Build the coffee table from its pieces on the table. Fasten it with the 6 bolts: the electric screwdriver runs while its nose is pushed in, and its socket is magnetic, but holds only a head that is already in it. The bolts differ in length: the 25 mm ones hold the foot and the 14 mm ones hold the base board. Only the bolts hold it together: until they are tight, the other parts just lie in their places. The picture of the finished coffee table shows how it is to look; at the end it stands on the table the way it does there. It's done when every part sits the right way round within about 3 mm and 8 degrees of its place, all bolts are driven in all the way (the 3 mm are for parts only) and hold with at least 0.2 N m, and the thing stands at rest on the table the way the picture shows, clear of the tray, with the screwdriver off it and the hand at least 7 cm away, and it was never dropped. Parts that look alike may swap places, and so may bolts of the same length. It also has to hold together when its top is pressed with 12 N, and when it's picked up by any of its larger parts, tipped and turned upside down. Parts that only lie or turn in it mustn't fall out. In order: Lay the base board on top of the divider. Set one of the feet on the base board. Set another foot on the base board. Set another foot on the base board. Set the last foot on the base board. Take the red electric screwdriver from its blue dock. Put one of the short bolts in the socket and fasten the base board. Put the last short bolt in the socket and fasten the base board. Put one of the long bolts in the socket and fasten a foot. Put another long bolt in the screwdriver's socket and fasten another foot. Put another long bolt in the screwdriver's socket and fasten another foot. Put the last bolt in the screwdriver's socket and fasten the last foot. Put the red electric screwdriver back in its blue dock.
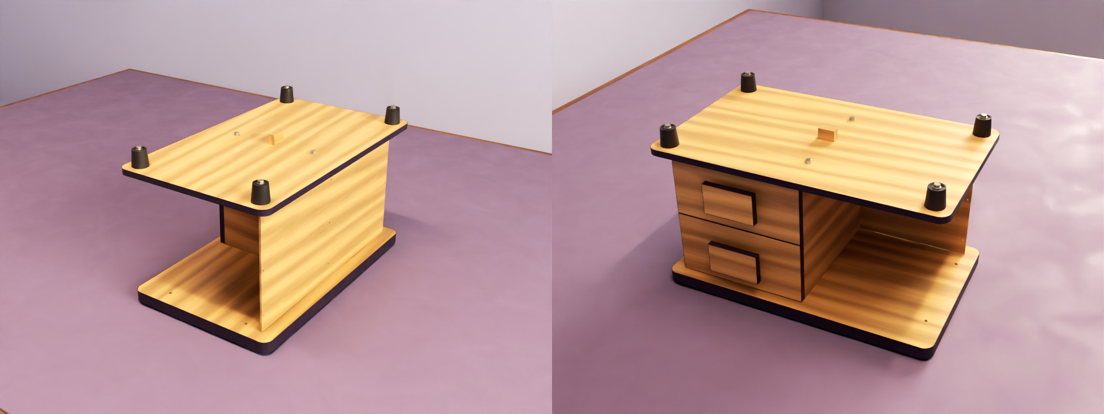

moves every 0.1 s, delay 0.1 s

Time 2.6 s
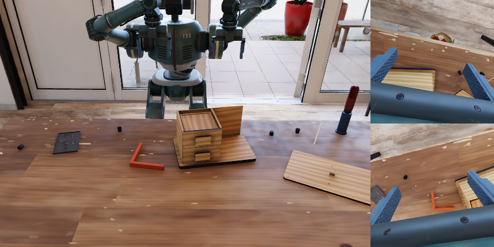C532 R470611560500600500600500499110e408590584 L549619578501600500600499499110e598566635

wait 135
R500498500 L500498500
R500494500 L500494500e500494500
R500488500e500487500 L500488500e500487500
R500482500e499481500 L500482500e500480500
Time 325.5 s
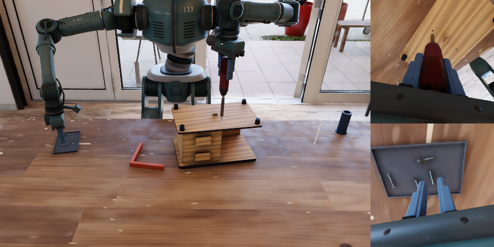C532 R377683509500600500537500407018e361588571 L537604490500600500444500583031e593563538

hold
hold
hold
hold
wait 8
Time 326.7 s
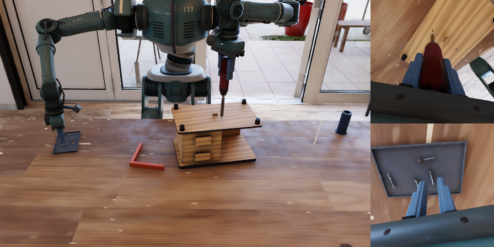C532 R377683509500600500537500407018e361588571 L537604490500600500444500583031e593563538

hold
hold
hold
hold
hold
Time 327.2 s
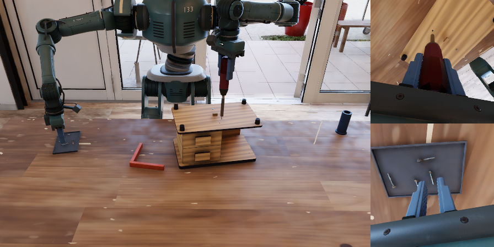C532 R377683509500600500537500407018e361588571 L537604490500600500444500583031e593563538

hold
hold
hold
hold
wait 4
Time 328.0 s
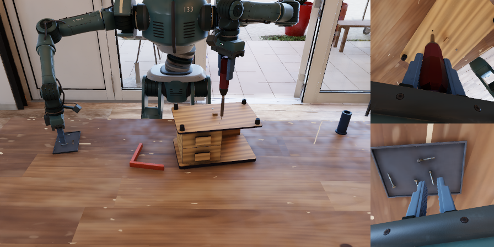C532 R377683509500600500537500407018e361588571 L537604490500600500444500583031e593563538

hold
hold
L499499500
L497500498
L496501496
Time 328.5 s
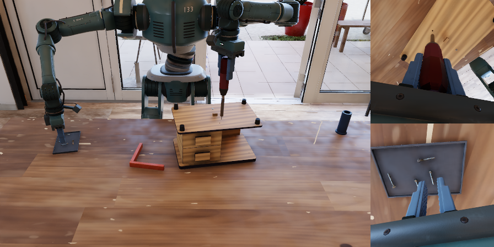C532 R377683509500600500537500407018e361588571 L536604490500600500444500583031e593562538

L496502496
L496502497
L498502499
L500502500
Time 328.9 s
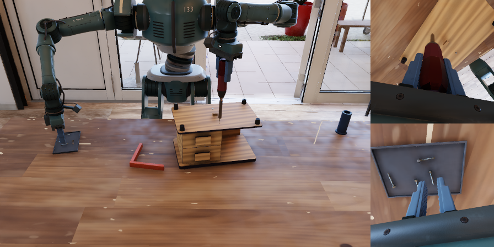C532 R377683509500600500537500407018e361588571 L535606489500600500444500583031e592563536

hold
hold
hold
hold
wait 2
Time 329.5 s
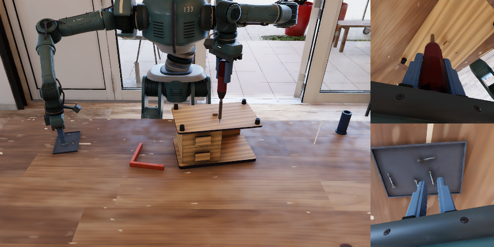C532 R377683509500600500537500407018e361588571 L535606489500600500444500583031e592563536

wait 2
L500499500
L500500500
L500502500
L500503500
L500504499
L500504499
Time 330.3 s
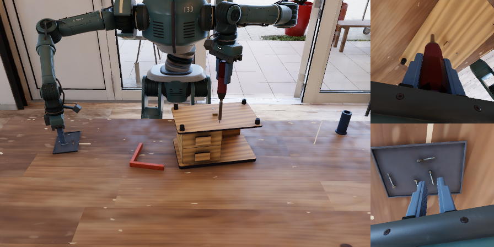C532 R377683509500600500537500407018e361588571 L535607489500600500444500583031e592564536

L499504500
L499504501
L500504501
L500499500
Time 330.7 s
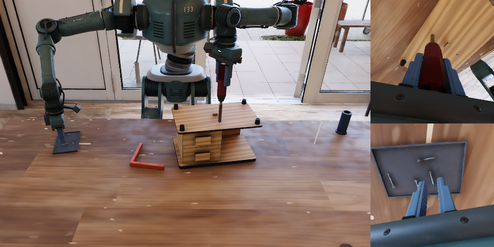C532 R377683509500600500537500407018e361588571 L535609488501600500443500582031e592565536

hold
hold
hold
hold
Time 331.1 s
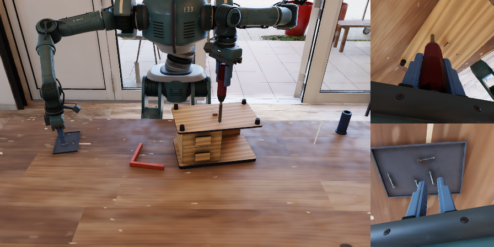C532 R377683509500600500537500407018e361588571 L535609488501600500444500583031e592565536

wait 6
L500500500
L500503500
L500505500500499500500
L500507500
hold
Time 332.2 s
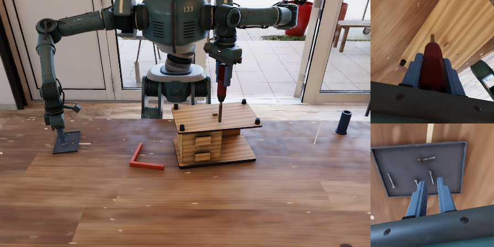C532 R377683509500600500537500407018e361588571 L535609488501600500443500582031e592565536

L500505500
L500506500
hold
hold
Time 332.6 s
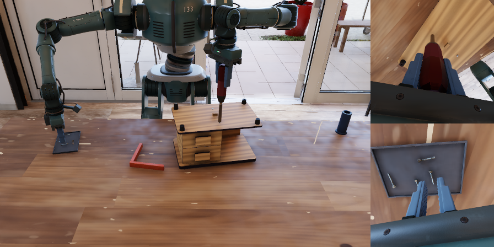C532 R377683510500600500537500407018e361588571 L535610488501600500443501582031e592565536

L500506500
hold
L500507500
hold
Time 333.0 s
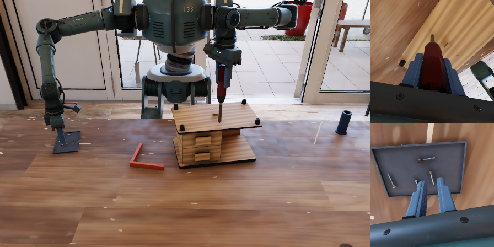C532 R377683510500600500537500407018e361588571 L535610489501600500443501582031e592565536

hold
hold
hold
hold
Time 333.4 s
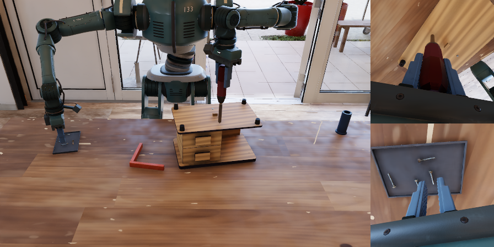C532 R377683510500600500537500407018e361588571 L535610489501600500443501582031e592565536

hold
hold
Le500522496
hold
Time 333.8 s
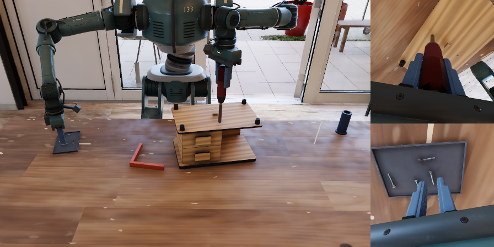C532 R377683510500600500537500407018e361588571 L535611489501600500443501582031e592565536

hold
hold
hold
L500506500
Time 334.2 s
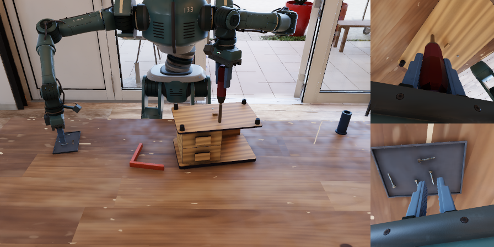C532 R377683510500600500537500407018e361589571 L535611489501600500443501582031e592570535

L500507500
hold
hold
hold
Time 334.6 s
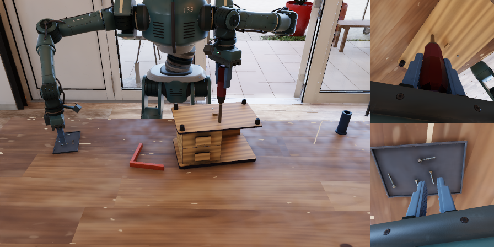C532 R377683510500600500537500407018e361589571 L535611489501600500443501582031e592570535

L501507500
hold
hold
L500507500
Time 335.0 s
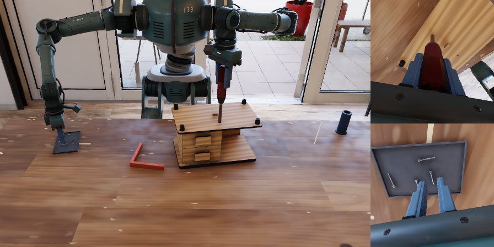C532 R377683510500600500537500407018e361589571 L535611489501600500443501582031e592570535

hold
hold
hold
hold
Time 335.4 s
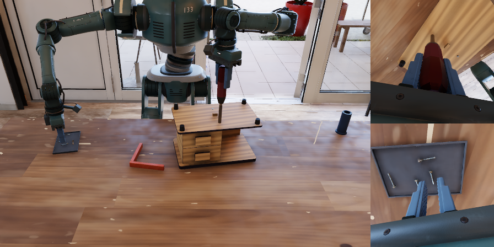C532 R377683510500600500537500407018e361589571 L535611489501600500443501582031e592570535

L500507500
hold
hold
hold
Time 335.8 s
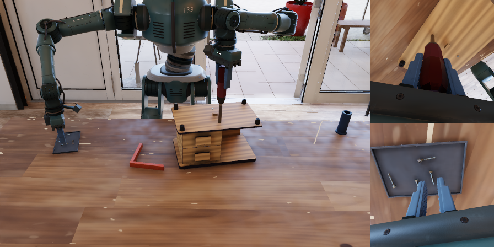C532 R377683510500600500537500407018e361589571 L535611489501600500443501582031e592571535

L500507500
hold
hold
hold
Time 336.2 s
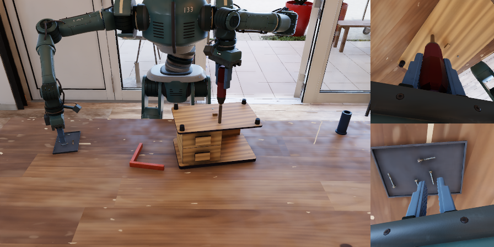C532 R377683510500600500537500407018e361589571 L535611489501600500443501582031e592571535

hold
hold
Le498522496
hold
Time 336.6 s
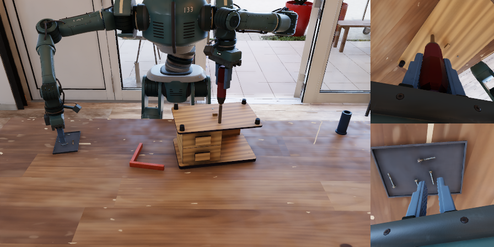C532 R377683510500600500537500407018e361589571 L535611489501600500443501582031e592571535

hold
hold
hold
hold
